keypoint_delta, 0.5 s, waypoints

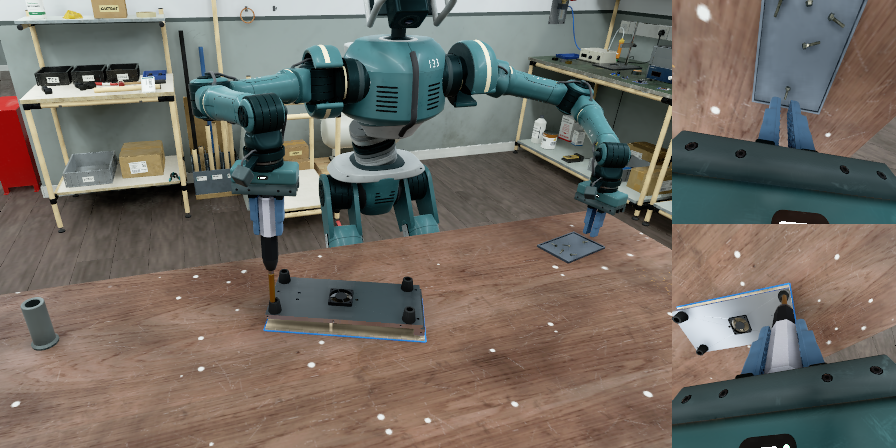R -119 426 795, 0 100 0, -100 0 6, 29. L 676 617 1147, -1 100 -1, -50 0 87, 10. Base. Camera 656, 0 47 89, 100 -1 0

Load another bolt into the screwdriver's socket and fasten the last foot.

R499503500472500501530500498 L500500500
